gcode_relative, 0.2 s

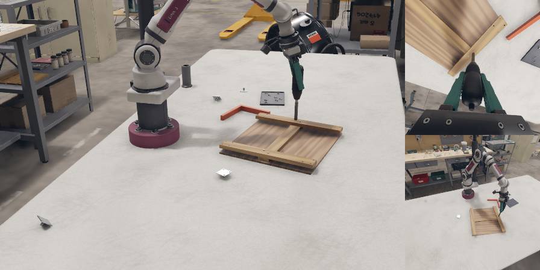R 450 194 920, 24 11 -96, -42 91 0, 36. Camera 624 -1317 1419, -30 86 -41, 95 31 -4

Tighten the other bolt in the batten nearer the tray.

G91 G1 X-1.1 Y1.2 Z1.7 A-0.6 B-0.4 C0.0 S0.1
